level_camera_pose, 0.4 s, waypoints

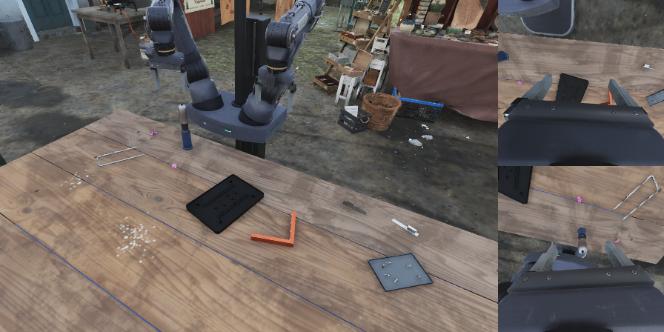R -276 399 953, 0 100 1, -98 0 18, 94. L 95 417 865, 0 100 0, 87 0 -49, 110. Base. Camera 1474, 1 63 78, 100 -2 0
R431600488500600501402500518094 L524604466500600500587500451110 B500500500

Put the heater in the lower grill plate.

R412616487500600500408500460094
